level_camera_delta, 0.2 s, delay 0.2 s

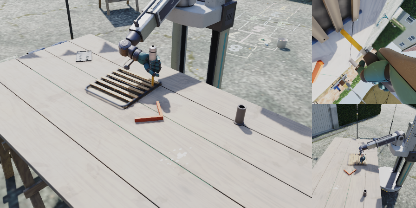R 14 722 1336, 37 13 -92, 88 26 39, 0, tips 36 66 101, 19 31 74, 5 29 74, -9 26 70, -21 27 70. Base. Camera 853, 1 56 83, 100 -1 0

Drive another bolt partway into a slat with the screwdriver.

R499500502500500500500t497505498i500500489m501500499r500503483l503500479
